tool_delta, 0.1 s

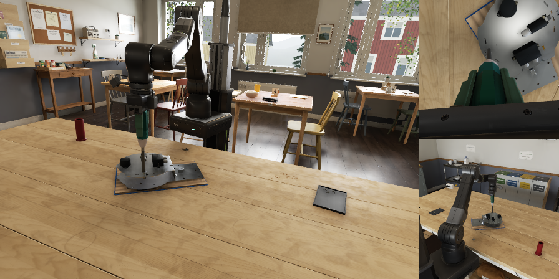R -199 256 760, -1 100 1, 15 -1 99, 31. Base. Camera 1227, 2 34 94, 100 -5 0

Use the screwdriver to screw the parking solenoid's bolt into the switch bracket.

R517512484500500500490 B500500500
